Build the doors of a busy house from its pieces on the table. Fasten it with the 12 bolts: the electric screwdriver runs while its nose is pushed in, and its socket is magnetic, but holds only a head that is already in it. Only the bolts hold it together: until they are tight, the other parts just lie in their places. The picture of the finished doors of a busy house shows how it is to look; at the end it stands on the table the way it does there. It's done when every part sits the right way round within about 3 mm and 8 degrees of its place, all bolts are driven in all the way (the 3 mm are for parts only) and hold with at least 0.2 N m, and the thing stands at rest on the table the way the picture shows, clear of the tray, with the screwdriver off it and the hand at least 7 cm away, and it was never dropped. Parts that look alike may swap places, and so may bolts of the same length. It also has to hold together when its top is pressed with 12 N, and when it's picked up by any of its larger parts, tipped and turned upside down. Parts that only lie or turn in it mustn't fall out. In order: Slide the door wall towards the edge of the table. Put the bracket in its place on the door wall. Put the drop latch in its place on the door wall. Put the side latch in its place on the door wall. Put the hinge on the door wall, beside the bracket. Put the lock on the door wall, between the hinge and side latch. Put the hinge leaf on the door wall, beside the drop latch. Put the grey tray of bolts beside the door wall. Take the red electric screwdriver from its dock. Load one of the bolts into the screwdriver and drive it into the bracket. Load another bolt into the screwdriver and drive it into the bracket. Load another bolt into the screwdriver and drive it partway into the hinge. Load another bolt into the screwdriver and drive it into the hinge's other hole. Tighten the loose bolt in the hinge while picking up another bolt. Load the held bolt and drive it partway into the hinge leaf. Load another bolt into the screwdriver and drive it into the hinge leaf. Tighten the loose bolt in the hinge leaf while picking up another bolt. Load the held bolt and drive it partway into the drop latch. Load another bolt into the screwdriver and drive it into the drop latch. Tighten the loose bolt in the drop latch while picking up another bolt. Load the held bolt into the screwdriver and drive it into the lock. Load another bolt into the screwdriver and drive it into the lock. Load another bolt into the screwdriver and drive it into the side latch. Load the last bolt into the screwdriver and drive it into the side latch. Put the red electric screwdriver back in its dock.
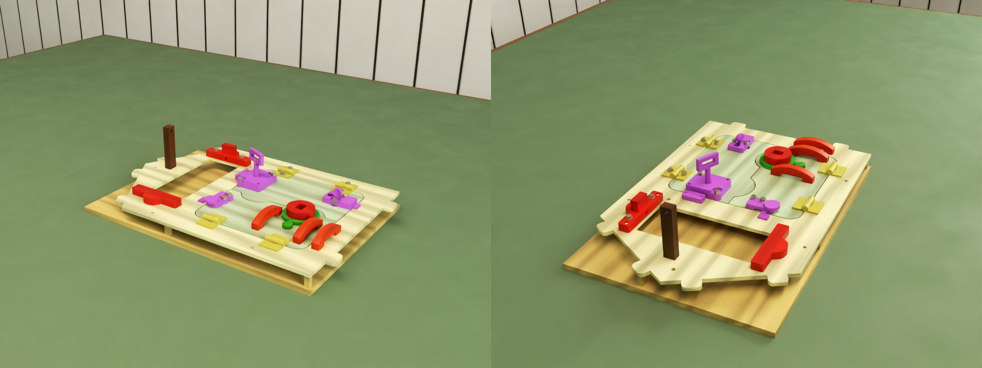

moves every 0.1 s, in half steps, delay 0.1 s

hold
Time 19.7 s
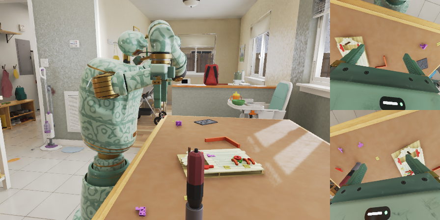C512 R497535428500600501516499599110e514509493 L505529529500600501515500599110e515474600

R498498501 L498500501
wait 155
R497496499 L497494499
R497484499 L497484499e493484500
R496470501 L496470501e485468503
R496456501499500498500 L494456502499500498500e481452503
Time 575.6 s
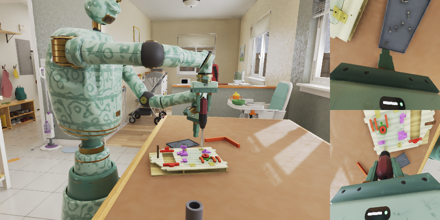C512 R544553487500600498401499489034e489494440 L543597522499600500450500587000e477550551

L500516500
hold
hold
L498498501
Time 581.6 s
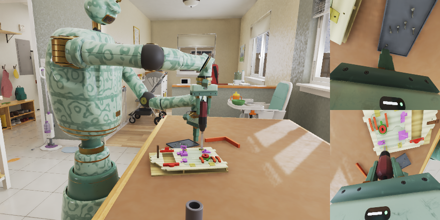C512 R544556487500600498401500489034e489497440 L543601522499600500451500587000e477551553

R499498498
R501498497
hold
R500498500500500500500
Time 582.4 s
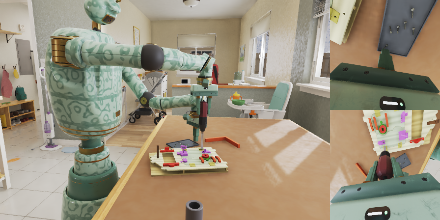C512 R545556487499600499401499489034e489497441 L543601522499600500451500587000e477551553

hold
R497498502
hold
R497498499
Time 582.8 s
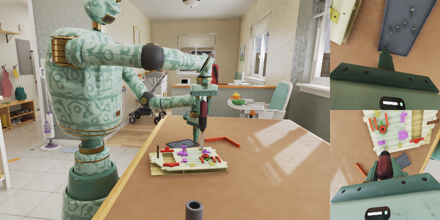C512 R545556487500600498401500489034e489497441 L543601522499600500451500587000e477551553

hold
hold
R500498500
hold
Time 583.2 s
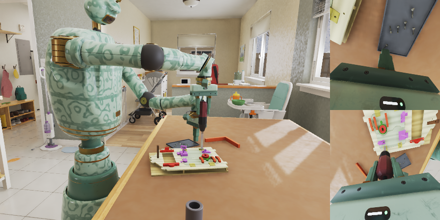C512 R544556487500600498401500489034e489497440 L543601522499600500451500587000e477551553

hold
hold
Re497536502
hold
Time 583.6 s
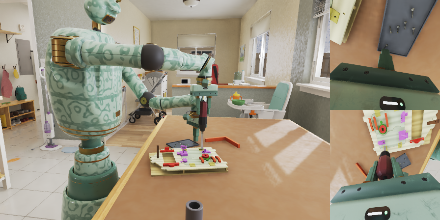C512 R545556487500600498401500489034e489497440 L543601522499600500451500587000e477551553

hold
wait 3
R498502501
R498504501
R500508500
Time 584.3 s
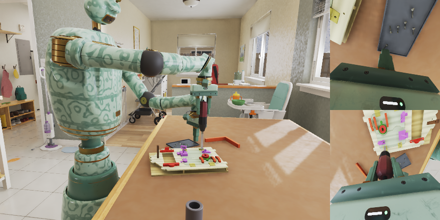C512 R545556487500600498401500489034e488501441 L543601522499600500451500587000e477551553

R500510500
hold
R498508501
hold
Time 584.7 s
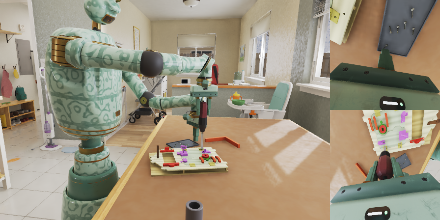C512 R545557487500600498401500489034e488502441 L543601523499600500451500587000e477551553

hold
hold
hold
hold
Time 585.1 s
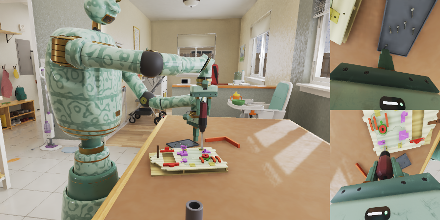C512 R545557487500600498401500489034e488502441 L543601523499600500451500587000e477551553

hold
hold
hold
hold
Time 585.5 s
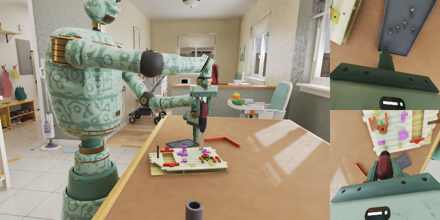C512 R545557487500600498401500489034e488502441 L543601523499600500451500587000e477551553

hold
hold
hold
hold
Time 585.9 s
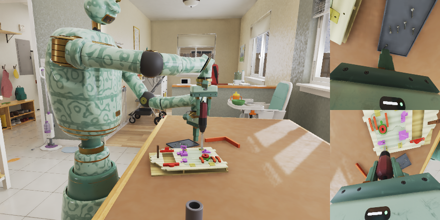C512 R545557487500600498401500489034e488502441 L543601523499600500451500587000e477551553

hold
hold
Le506502513
Le516500530
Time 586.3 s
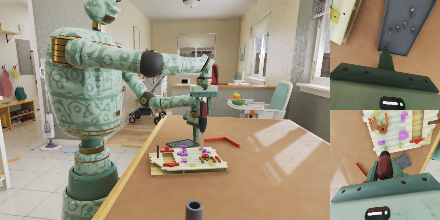C512 R545557487500600498401500489034e488502441 L543601522499600500451500587000e477551553

Le523494545
Le528488549
Le531484549
Le532482548
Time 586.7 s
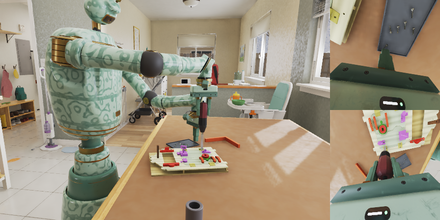C512 R545557487500600498401500489034e488502441 L543601522500600500451500587000e481550561

Le533476545
Le533470543
Le534466537
Le525474527
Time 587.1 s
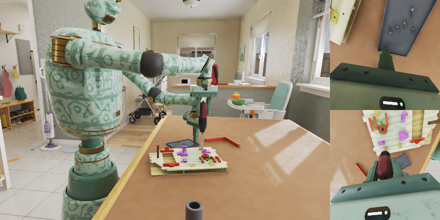C512 R545557487500600498401500489034e488502441 L543601523500600500451500587000e490543572

hold
hold
hold
hold
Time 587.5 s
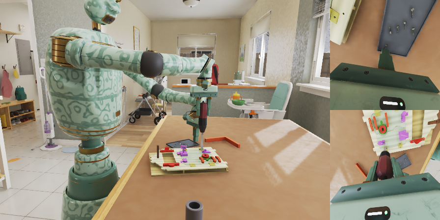C512 R545557487500600498401500489034e488502441 L543601523499600500451500587000e491542573

hold
hold
hold
hold
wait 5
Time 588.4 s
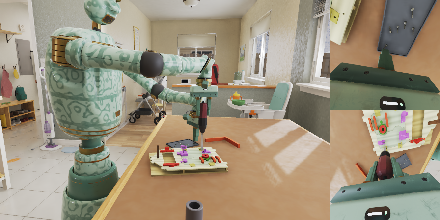C512 R545557487500600498401500489034e488502441 L543601523499600500451500587000e491542573

hold
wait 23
L497500499
L494500499
L493500497
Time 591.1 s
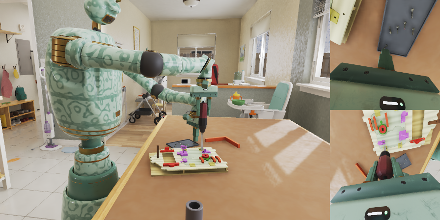C512 R545557487500600498401500489034e488502441 L542601522499600500451500587000e491542573

L491498494
L490498492
L488500493
L491502494500502500500
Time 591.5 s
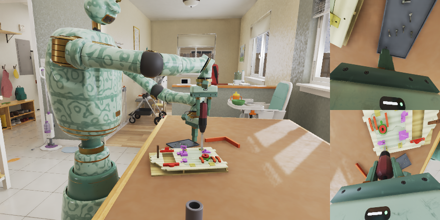C512 R545557487500600498401500489034e488502441 L541601521499600500451500587000e491542573

L495504496
L498504497
L499508498
L500508500
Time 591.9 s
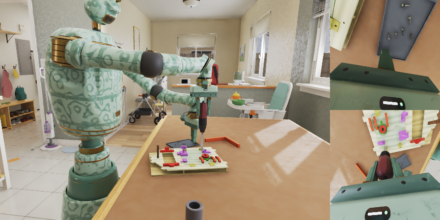C512 R545557487500600498401500489034e488502441 L540602521499600500451500587000e490543573

L498508501
hold
R500496500500500500500 L500500500
hold
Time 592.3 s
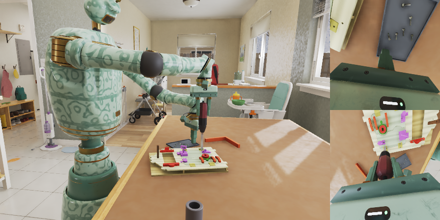C512 R544557487500600498401500489034e488502441 L539603521500600500451500587000e490543573

R500500500
hold
hold
hold
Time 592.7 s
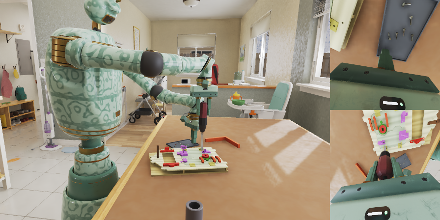C512 R545557487500600498401500489034e489502441 L540603521499600500451500587000e490543573

hold
hold
L498502501
L497502499
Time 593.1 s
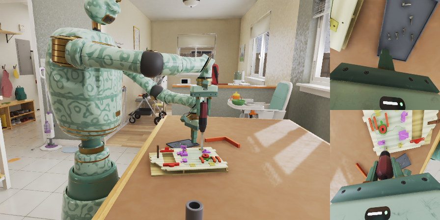C512 R545557487500600498401500489034e488502441 L540603521499600500451500587000e490543573

L496502501
L493502500
L491502501
L491502501
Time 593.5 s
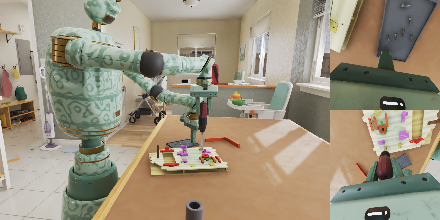C512 R545557487500600498401500489034e488502441 L539603520500600500451500587000e489543573

hold
L496502501
hold
L497498502
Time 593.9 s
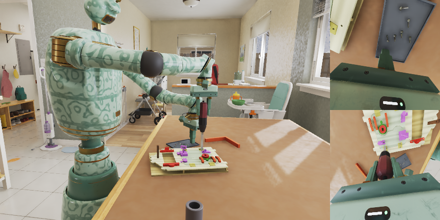C512 R545557487500600498401500489034e488502441 L538603520500600500451500587000e489544574

L499492503500500500514
L512486504500500500511
L526484507
L523490506
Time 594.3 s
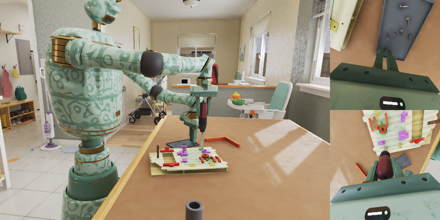C512 R545557487500600498401500489034e488502441 L539602521500600500451500587011e490544574

hold
hold
hold
hold
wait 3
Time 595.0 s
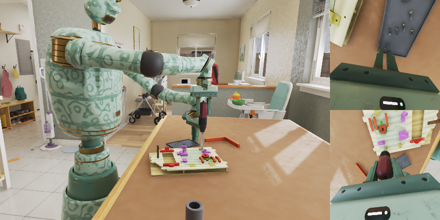C512 R545557487500600498401500489034e488502441 L542601522500600500451500587011e491542573

hold
hold
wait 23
L497502499500502500500
L497506499500504500500
